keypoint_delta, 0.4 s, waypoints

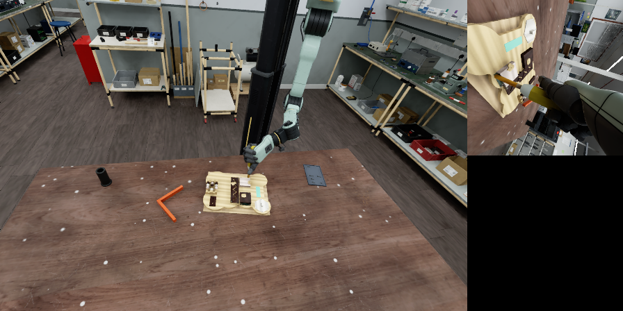R 87 674 730, -88 39 27, -26 7 -96, 0, tips 80 114 95, 28 40 85, 6 38 69, -16 37 60. Base. Camera 1592, 6 68 73, 100 -9 0

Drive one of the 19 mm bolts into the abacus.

R501499500500498499500498499t499500500i500500497m500504499r500505499 B500500499
